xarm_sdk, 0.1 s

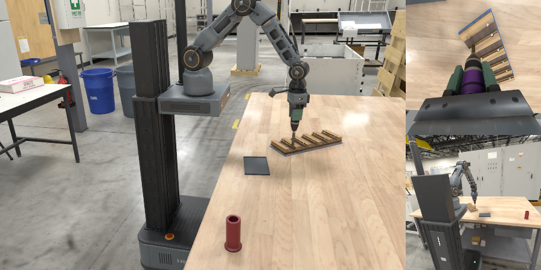R 500 -100 167, 0 0 -100, -26 97 0, 36. Base. Camera 436 -1422 616, -23 90 -38, 97 24 -3
arm.set_servo_cartesian([500.2, -99.6, 167.1, 180.0, 0.1, -165.1])
arm.set_gripper_position(324)
base.move(0.0, 0.0, 0.0)

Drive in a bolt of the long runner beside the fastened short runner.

arm.set_servo_cartesian([500.1, -99.6, 163.2, 180.0, 0.2, -165.2])
arm.set_gripper_position(232)
